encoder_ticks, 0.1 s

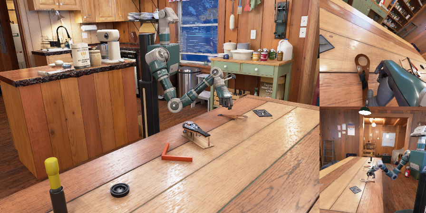R joints 27 9 -19 110 -18 -114 56, 542 -163 54, 2 2 -100, 65 -76 0, 31, tips 16 15 107, 16 78 108, 7 43 74, -10 41 66, -21 39 60. Torso joints 606. Base. Camera 929 -1643 558, -47 83 -30, 87 48 -4
2351,2145,1830,3296,1839,754,2681,31,16,15,107,16,78,108,7,43,74,-10,41,66,-21,39,60,606,0,0,2048

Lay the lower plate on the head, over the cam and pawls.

2356,2102,1850,3267,1764,746,2794,31,16,15,107,15,79,108,7,43,74,-10,41,65,-21,39,60,606,0,0,2048
